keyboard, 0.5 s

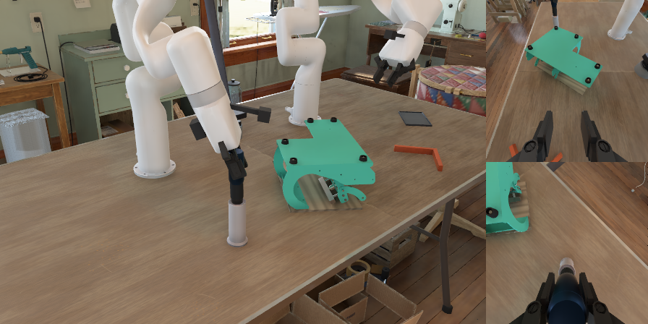R -12 417 860, 36 93 -3, -6 0 -100, 34. L 429 356 1331, -54 71 -45, -64 0 77, 39. Camera 616, 0 43 90, 100 0 0

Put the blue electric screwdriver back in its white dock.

R> f1 w1 z28
